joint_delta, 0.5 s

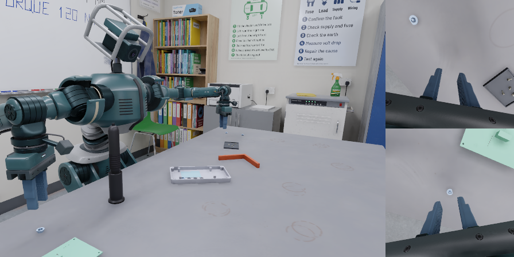R joints 128 107 -115 109 -96 105 -28, 290 -532 84, 0 1 -100, 52 -85 0, 30. L joints 112 102 -106 101 -93 96 50, 310 558 70, 0 -1 -100, 77 -64 1, 30. Torso joints 253. Base. Camera 856 -839 379, -46 86 -22, 88 48 2

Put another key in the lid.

R499501497500498495499500 L523488482283472489615500 T502 B500500500
